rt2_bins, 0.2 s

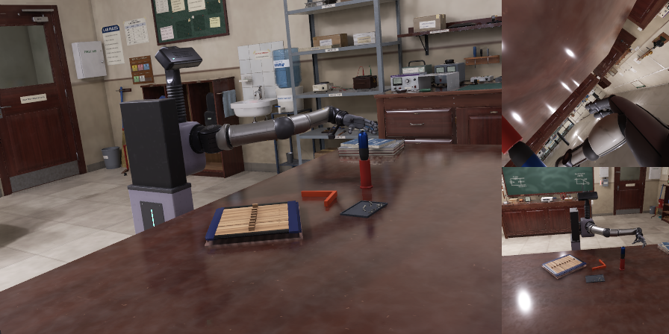R 425 -635 182, -74 -62 -26, 66 -75 -9, 81, tips 12 -10 103, 17 89 104, 4 90 105, -11 90 102. Base. Camera -1496 -1586 526, 76 61 -20, 60 -79 -11

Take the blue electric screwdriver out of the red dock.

0 102 119 123 113 134 109 0 128 128 128 128 128 128 128 128 128 128 128 128 128 128 128
